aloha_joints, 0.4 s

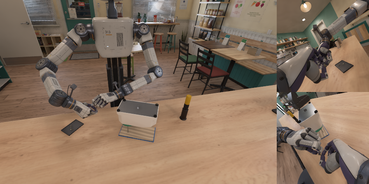R joints 35 49 -50 82 109 -64 3, 480 -182 117, -58 59 -56, 81 49 -32, 0, tips 18 40 106, 19 54 108, 7 45 64, -10 42 57, -22 41 52. L joints 31 14 -63 87 80 -15 -38, 487 -176 135, 15 -67 -72, -39 63 -67, 12, tips 17 -27 106, 17 -66 108, 6 -43 74, -10 -40 66, -21 -39 59. Torso joints 760. Base. Camera 1192 -97 687, -81 22 -55, 25 97 2
[0.540, 0.250, -1.093, 1.519, 1.402, -0.263, -0.663, 0.13, 0.017, -0.027, 0.106, 0.017, -0.066, 0.108, 0.006, -0.043, 0.074, -0.010, -0.040, 0.066, -0.021, -0.039, 0.059, 0.608, 0.849, -0.865, 1.435, 1.896, -1.117, 0.046, 0.00, 0.018, 0.040, 0.106, 0.019, 0.054, 0.108, 0.007, 0.045, 0.064, -0.010, 0.042, 0.057, -0.022, 0.041, 0.052, 0.760, 0.000, 0.000, 0.000]

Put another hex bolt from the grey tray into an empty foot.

[0.566, 0.236, -1.120, 1.463, 1.666, -0.272, -0.979, 0.13, 0.017, -0.028, 0.106, 0.017, -0.066, 0.107, 0.006, -0.043, 0.074, -0.010, -0.040, 0.066, -0.021, -0.039, 0.059, 0.609, 0.849, -0.865, 1.435, 1.896, -1.117, 0.047, 0.00, 0.019, 0.043, 0.105, 0.019, 0.051, 0.105, 0.007, 0.044, 0.064, -0.010, 0.043, 0.056, -0.022, 0.041, 0.052, 0.760, 0.000, 0.000, 0.000]
